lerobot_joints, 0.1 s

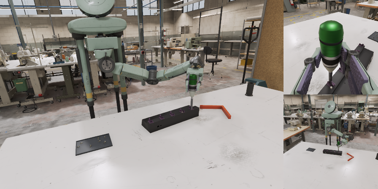R joints -86 65 57 79 61 78 59, 743 323 177, 67 -67 -33, -71 -71 0, 37. Torso joints 605. Base. Camera 1355 -198 429, -87 35 -34, 39 92 -6
{"j1.pos": -86.1, "j2.pos": 65.2, "j3.pos": 56.9, "j4.pos": 78.6, "j5.pos": 61.0, "j6.pos": 78.4, "j7.pos": 59.2, "grip.pos": 30, "t1.pos": 604.9, "forward.pos": 0.0, "left.pos": 0.0, "turn_left.pos": 0.0}

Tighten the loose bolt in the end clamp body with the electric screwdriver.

{"j1.pos": -86.1, "j2.pos": 65.1, "j3.pos": 57.1, "j4.pos": 78.5, "j5.pos": 61.1, "j6.pos": 78.4, "j7.pos": 59.2, "grip.pos": 17, "t1.pos": 604.7, "forward.pos": 0.1, "left.pos": -0.1, "turn_left.pos": 0.0}
